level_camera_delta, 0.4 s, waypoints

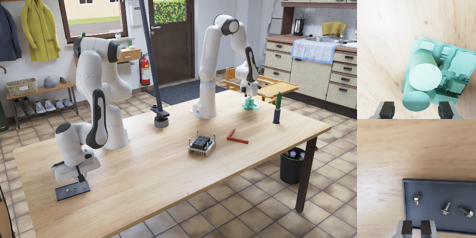R -484 795 1097, 10 99 5, -88 11 -46, 10. L 518 770 2082, 0 100 0, 29 0 -96, 51. Camera 845, -1 41 91, 100 3 0

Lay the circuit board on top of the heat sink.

R500500500500500500501 L499529499500500500500
